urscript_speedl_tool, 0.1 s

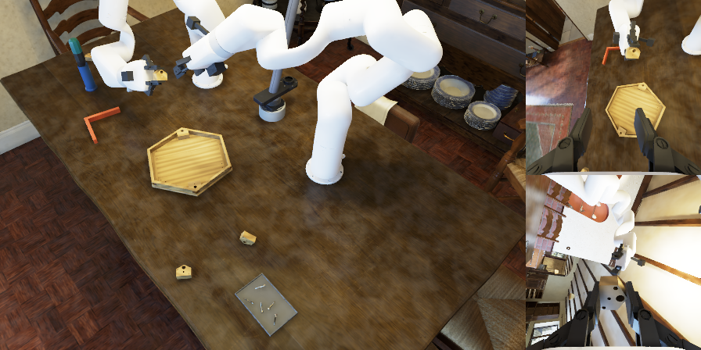R -341 836 1116, 76 -41 -51, -3 -80 60, 32. L -199 696 955, -65 71 28, 67 35 65, 58. Camera 1084, 0 77 64, 100 0 0

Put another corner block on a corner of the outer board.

speedl(in_tool([-0.094, -0.054, 0.212, -0.52, -0.06, 0.05]), a=5) # right
rq_move(192) # right
speedl(in_tool([0.000, 0.000, 0.000, 0.00, 0.00, 0.00]), a=5) # left
rq_move(90) # left
